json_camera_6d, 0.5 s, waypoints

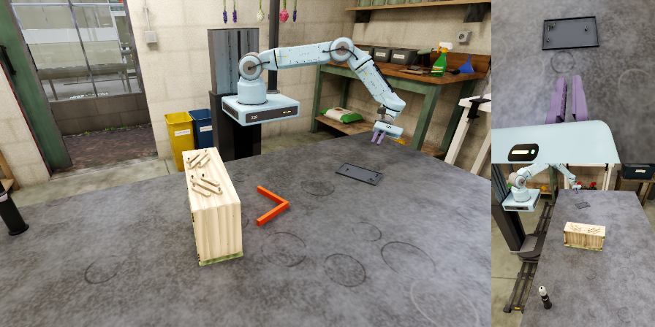R 530 -92 1070, -53 80 -29, -81 -37 45, 10. Base. Camera 521, -2 -88 -48
{"arm": {"position": [0.530, -0.092, 1.070], "rotation": [-0.248, -0.473, -0.846, -0.812, -0.374, 0.447], "gripper": 0.010}, "base": [0.000, 0.000, 0.000]}

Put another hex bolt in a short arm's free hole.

{"arm": {"position": [0.518, -0.079, 1.053], "rotation": [-0.457, -0.401, -0.794, -0.672, -0.429, 0.604], "gripper": 0.020}, "base": [0.000, 0.000, 0.000]}
